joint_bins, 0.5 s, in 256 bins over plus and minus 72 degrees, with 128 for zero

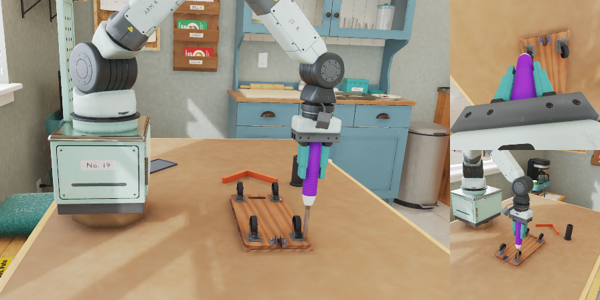R joints 46 46 36 102 -37 45 -79, 463 -207 180, 0 -1 -100, -100 3 0, 32. Camera 144 -1026 453, 14 95 -26, 99 -14 4

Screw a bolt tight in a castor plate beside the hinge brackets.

128 129 128 128 128 127 128 1
